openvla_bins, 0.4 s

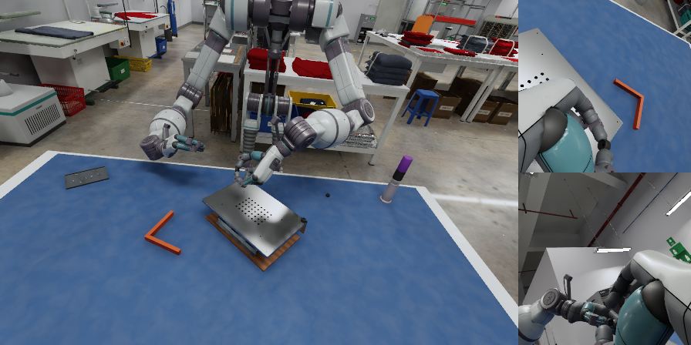R -205 -94 930, 98 16 7, 7 -5 -100, 15, tips 24 33 134, 26 82 136, 9 55 93. L -80 -2 860, -85 11 51, 10 -93 36, 4, tips 25 -38 134, 27 -70 135, 9 -55 81. Base. Camera 1461, 10 -80 -60

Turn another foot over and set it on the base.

108 121 124 128 128 128 32 128 128 128 128 128 128 128 128 128 155 170 82 80 182 107 0 128 128 128 128 128 128 128 128 128 128 128 128
